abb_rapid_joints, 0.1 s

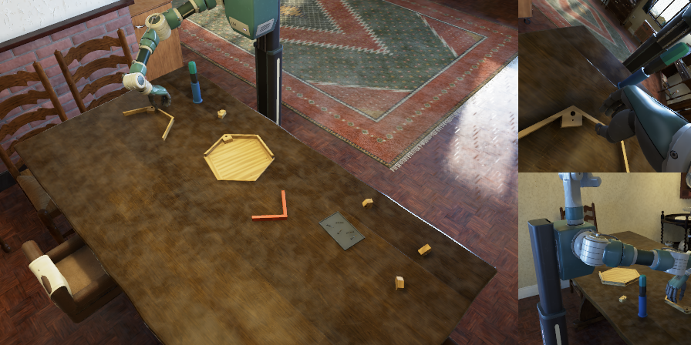R joints 74 16 -95 51 102 -105 -150, 537 -102 814, 0 0 -100, -99 -11 0, 23, tips 15 29 124, 21 67 125, 4 67 126, -12 68 122, -28 70 109. Torso joints 698. Base. Camera 1265 1405 2011, -46 -51 -72, -73 69 -2
MoveAbsJ [74.1,16.3,-94.9,51.1,102.1,-105.4,-150.3], vmax, fine, tool0;
g_MoveTo 23.2;
Set_thumb [15.3,28.8,124.4];
Set_index [21.2,66.8,125.1];
Set_middle [4.1,67.1,125.5];
Set_ring [-12.3,67.6,121.8];
Set_little [-27.8,69.7,109.2];
Set_torso [698.3];
Set_base [0.0,0.0,0.0];

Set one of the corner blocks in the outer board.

MoveAbsJ [74.1,16.3,-94.9,51.2,102.1,-105.3,-150.1], vmax, fine, tool0;
g_MoveTo 25.6;
Set_thumb [15.2,26.7,124.8];
Set_index [21.3,67.5,125.2];
Set_middle [4.1,67.1,125.6];
Set_ring [-12.4,67.6,121.8];
Set_little [-27.7,69.5,109.1];
Set_base [0.0,0.1,0.0];
